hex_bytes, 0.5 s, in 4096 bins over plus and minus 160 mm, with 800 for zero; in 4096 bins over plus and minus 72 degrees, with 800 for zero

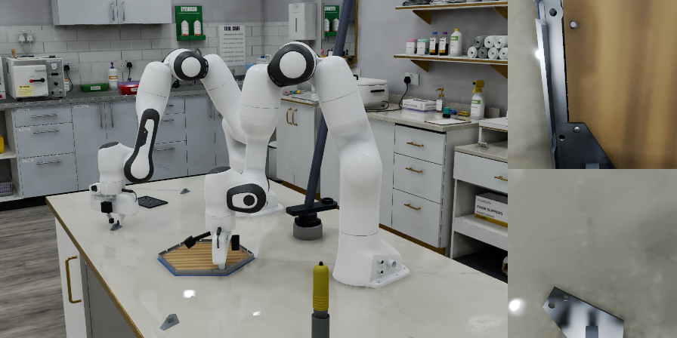R -515 682 2089, 1 100 0, 89 0 -46, 30. L -105 677 1659, 1 100 0, 3 0 100, 7. Camera 707, 0 23 97, 100 2 0

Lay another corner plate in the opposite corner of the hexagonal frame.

7FF804845800800800FFF800800800800800800FFD
